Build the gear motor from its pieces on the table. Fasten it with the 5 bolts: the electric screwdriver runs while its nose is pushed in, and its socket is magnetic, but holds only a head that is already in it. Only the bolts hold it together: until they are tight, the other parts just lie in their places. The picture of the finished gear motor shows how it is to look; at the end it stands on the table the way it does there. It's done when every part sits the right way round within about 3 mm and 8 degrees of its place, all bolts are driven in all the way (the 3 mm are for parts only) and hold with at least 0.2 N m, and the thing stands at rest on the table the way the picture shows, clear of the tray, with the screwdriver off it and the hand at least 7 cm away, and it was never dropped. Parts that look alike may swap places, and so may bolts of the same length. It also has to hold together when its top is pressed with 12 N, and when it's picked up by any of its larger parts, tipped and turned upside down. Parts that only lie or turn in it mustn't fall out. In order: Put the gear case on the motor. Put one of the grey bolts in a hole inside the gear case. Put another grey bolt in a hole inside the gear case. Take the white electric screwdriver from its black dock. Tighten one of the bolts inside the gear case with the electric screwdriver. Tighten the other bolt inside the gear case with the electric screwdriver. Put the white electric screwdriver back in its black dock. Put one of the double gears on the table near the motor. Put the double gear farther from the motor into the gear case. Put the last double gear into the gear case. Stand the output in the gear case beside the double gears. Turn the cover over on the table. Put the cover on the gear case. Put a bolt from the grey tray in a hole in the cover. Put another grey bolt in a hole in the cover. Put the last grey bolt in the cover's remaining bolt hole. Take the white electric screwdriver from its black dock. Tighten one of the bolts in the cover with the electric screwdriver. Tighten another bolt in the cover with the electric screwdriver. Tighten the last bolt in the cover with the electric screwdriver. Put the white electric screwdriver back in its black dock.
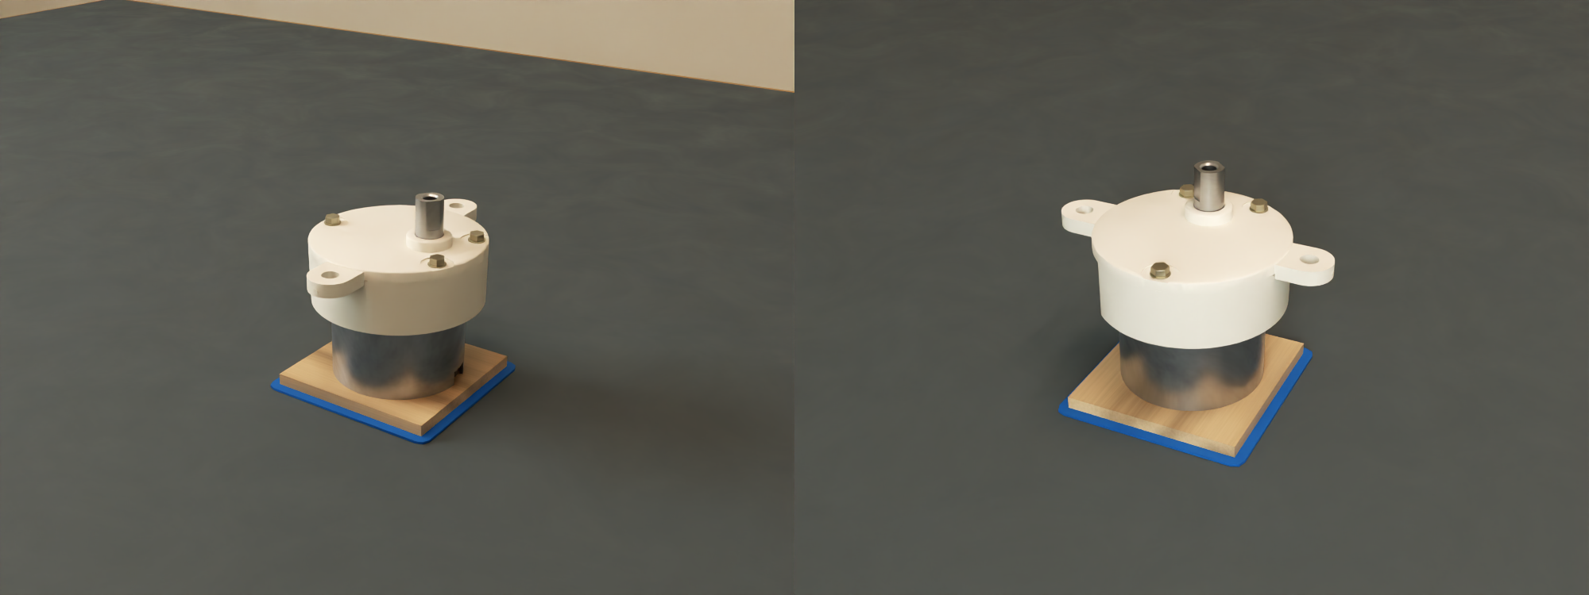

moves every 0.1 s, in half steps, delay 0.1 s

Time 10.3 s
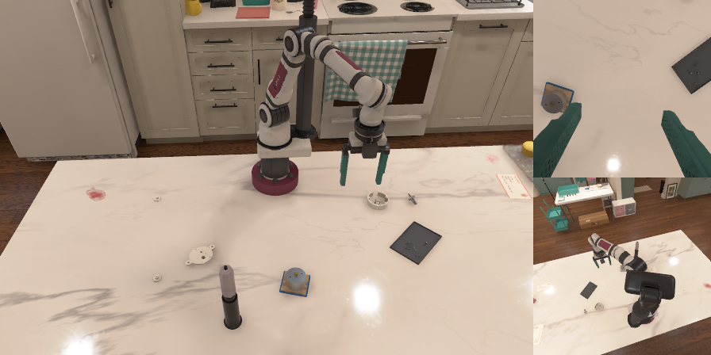C540 R556672446501600500600499502080

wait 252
R504502505500498500500
R514508514500492500500
R529518528500484500500
R544532549500472500500
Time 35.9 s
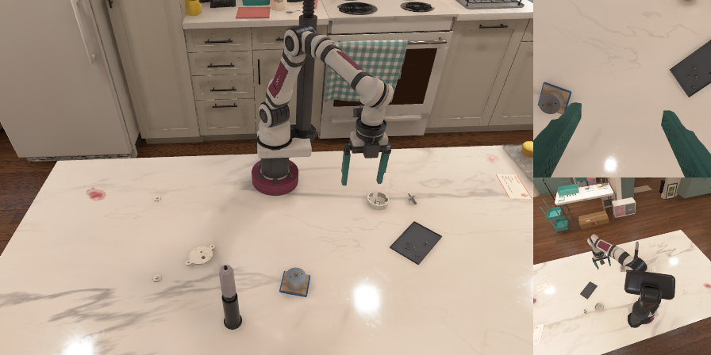C540 R558674448501600500600499506080

R552544566500464500500
R554550574500460500500
R554554577502460499500
R554558577502458499500
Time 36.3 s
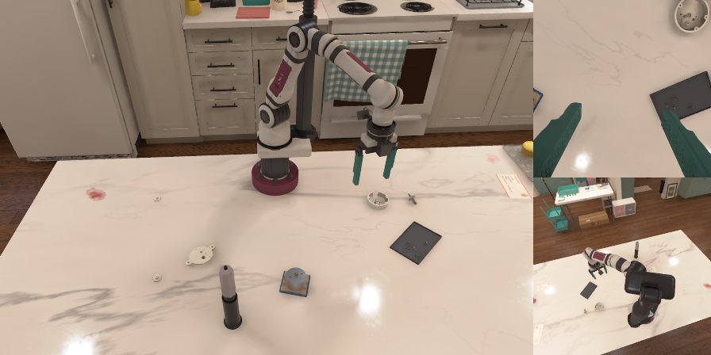C540 R568683462500600499595500530080

R550562576502460499500
R546564577502460499500
R540568579502460499500
R533572580502460499500
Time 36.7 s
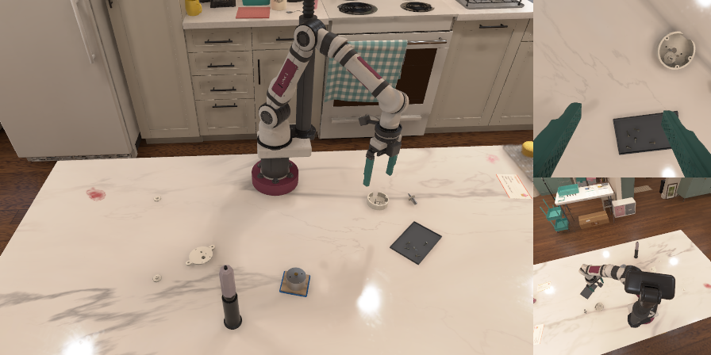C540 R578696477500600499583501556080

R526574578502462499500
R522574576503462497500
R520572574503464497500
R518572571502464499500
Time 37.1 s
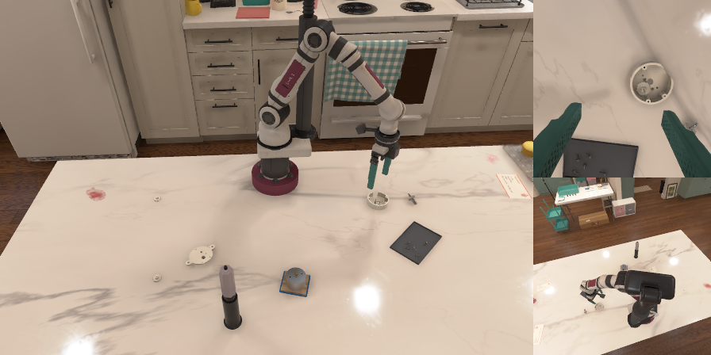C540 R583711493500600499565500576080

R516564562502470499500
R510546544502478499500
R506526526502488499500
R502510512502494499500
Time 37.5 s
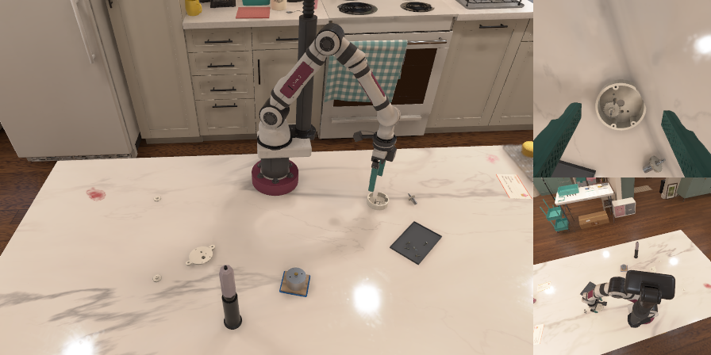C540 R585722504500600500549500587080

hold
hold
hold
hold
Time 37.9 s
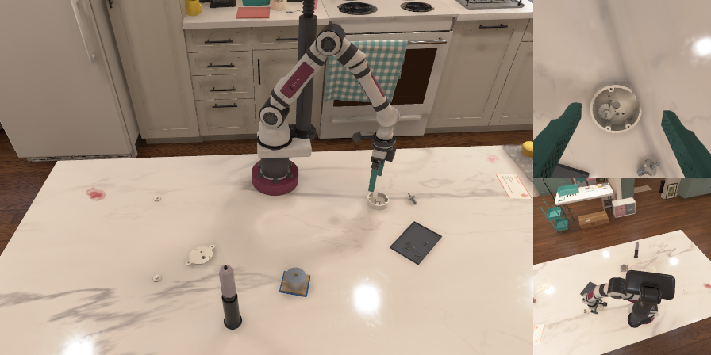C540 R585723505500600500548500588080

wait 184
R503506497500504500500
R506514495500512500500
R509530489500524500500
R513548484500536500500
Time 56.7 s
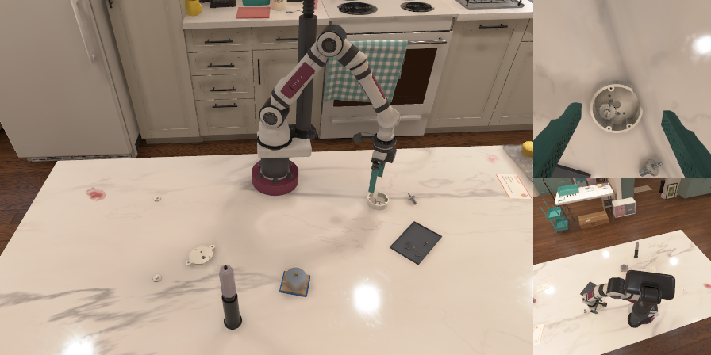C540 R586724504500600500551500586080

R516558482499538498500
R513560487499532498500
R508552491499520498500
R503542495
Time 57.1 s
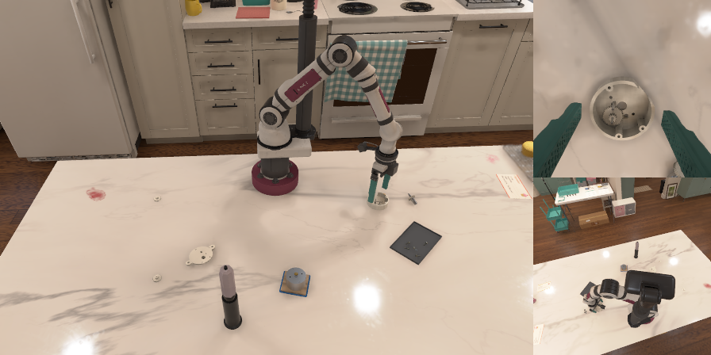C540 R589735501500600500570500571080

R503528497
R503514500
R501504502500500500500
R500500500
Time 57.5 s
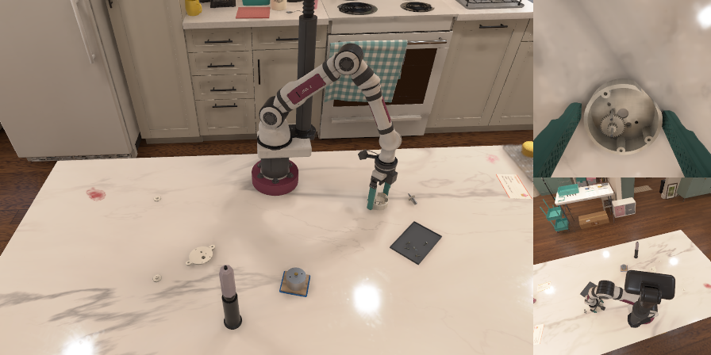C540 R589741501500600500573500569080

R500500500500500500460
R500500500500500500460
R500500500500500500460
R500500500500500500490
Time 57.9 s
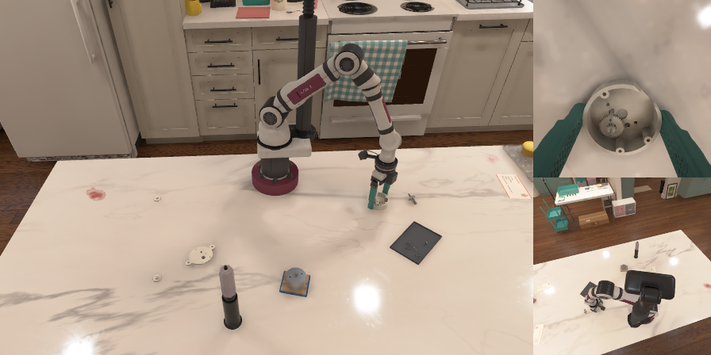C540 R589741501500600500573500568071

R500500500500500500490
R500500500500500500490
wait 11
R500498500
R500490500
R499480498
R498466491
R496454480
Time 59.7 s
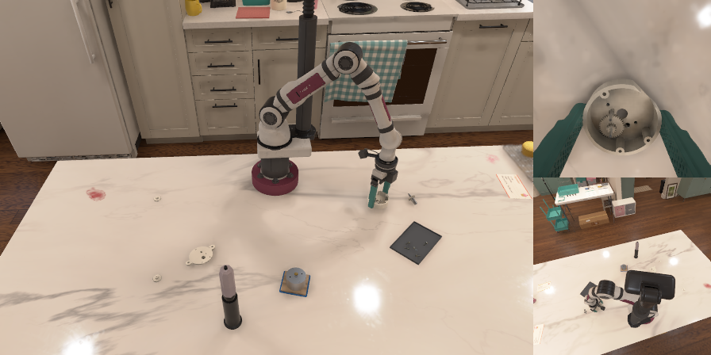C540 R589739501501600500573500569070

R489450462
R484454446
R478464430
R472472419498498501500
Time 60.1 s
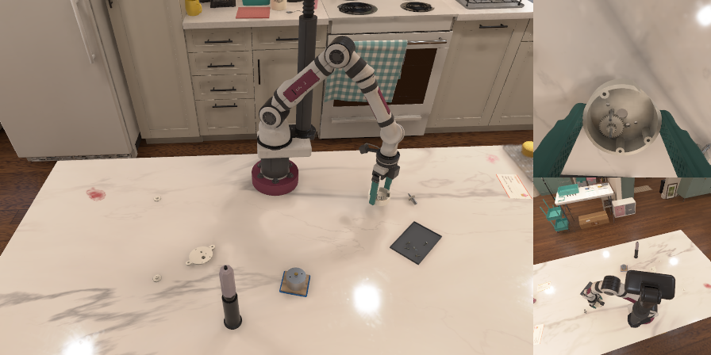C540 R587730494501600500573499569070

R465476412
R460478408498498501500
R454482408
R447486409
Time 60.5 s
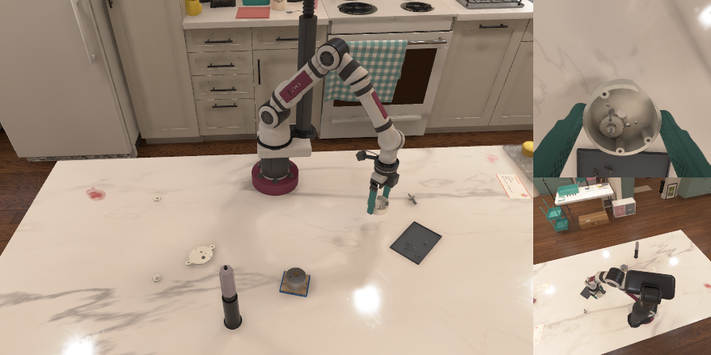C540 R581724476501600501572499569070

R445488413
R444486417498498501500
R438488419
R431492420497498503500
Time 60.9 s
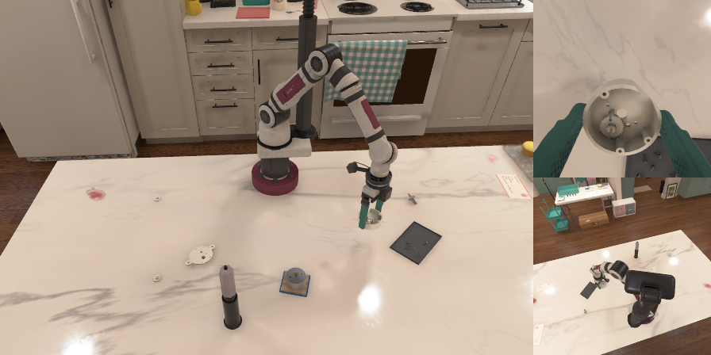C540 R570721459501600501571499570070

R426494424
R422494432
R421496436498498501500
R419498440
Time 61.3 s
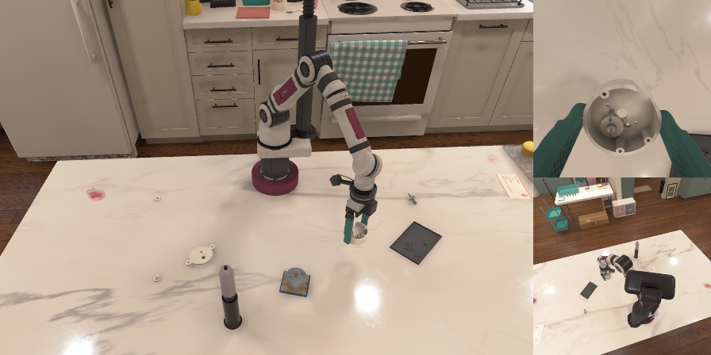C540 R556719444501600500571499571070

R417500444
R412502448498498501500
R411502449
R409502451
